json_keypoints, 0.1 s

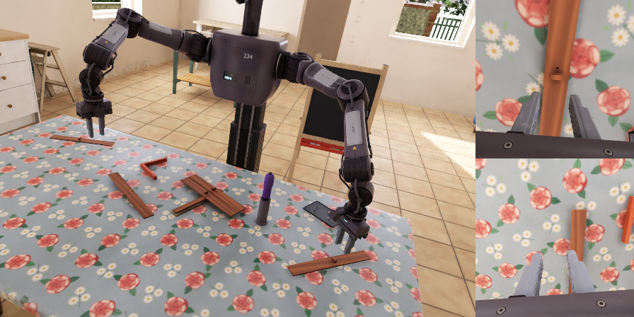R 545 -380 240, 0 0 -100, -92 38 0, 30. L 496 563 74, -1 0 -100, -74 -68 0, 36. Base. Camera 1414 464 781, -84 -28 -46, -37 92 12
{"right": {"points": [544.4, -379.4, 359.9, 567.6, -389.1, 240.0, 521.7, -370.2, 239.9]}, "left": {"points": [496.9, 562.5, 194.5, 475.5, 544.1, 74.6, 516.5, 581.8, 74.4]}, "base": [0.0, 0.0, 0.000]}

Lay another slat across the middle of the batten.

{"right": {"points": [544.4, -379.3, 360.0, 567.5, -389.1, 240.1, 521.6, -370.2, 240.0]}, "left": {"points": [498.5, 560.6, 188.3, 476.8, 542.2, 68.4, 518.1, 579.5, 68.1]}}
